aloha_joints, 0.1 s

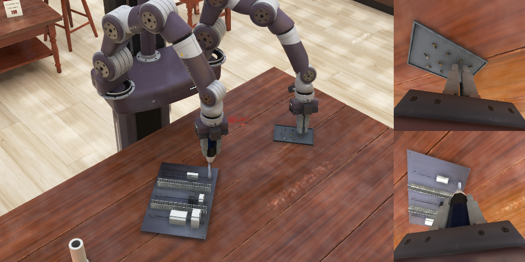R joints -25 20 31 94 0 35 40, 409 -27 146, 0 0 -100, 26 97 0, 33. L joints 40 12 80 57 26 27 -85, 383 404 29, 21 -8 -97, 38 92 0, 10. Torso joints 685. Base. Camera 1397 -709 1218, -65 41 -64, 53 85 1
[0.699, 0.213, 1.397, 0.992, 0.455, 0.477, -1.491, 0.11, -0.432, 0.342, 0.547, 1.636, 0.004, 0.617, 0.691, 0.35, 0.685, 0.000, 0.000, 0.000]

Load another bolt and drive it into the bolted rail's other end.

[0.699, 0.213, 1.398, 0.992, 0.456, 0.477, -1.491, 0.11, -0.433, 0.342, 0.549, 1.637, 0.004, 0.614, 0.692, 0.00, 0.685, 0.000, 0.000, 0.000]
